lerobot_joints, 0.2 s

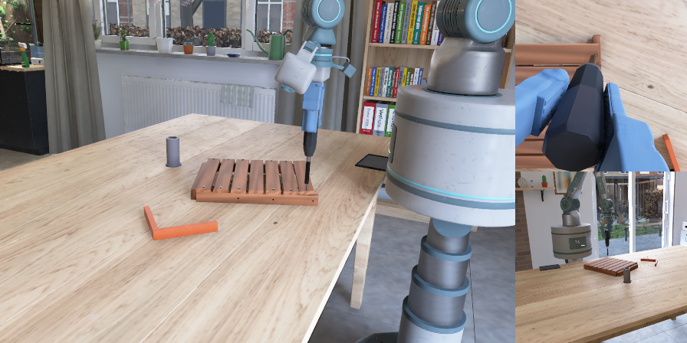R joints -33 26 138 -4 14 31, 335 192 197, 3 0 -100, -10 100 0, 29. Torso joints 285. Base. Camera 65 1122 405, 37 -87 -32, -92 -40 3
{"j1.pos": -33.0, "j2.pos": 26.4, "j3.pos": 138.4, "j4.pos": -4.3, "j5.pos": 13.8, "j6.pos": 30.9, "grip.pos": 32, "t1.pos": 284.8, "forward.pos": 0.0, "left.pos": 0.0, "turn_left.pos": 0.0}

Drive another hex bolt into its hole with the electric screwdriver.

{"j1.pos": -33.2, "j2.pos": 26.2, "j3.pos": 138.5, "j4.pos": -5.3, "j5.pos": 13.9, "j6.pos": 32.1, "grip.pos": 0, "t1.pos": 284.9, "forward.pos": 0.0, "left.pos": -0.1, "turn_left.pos": 0.0}
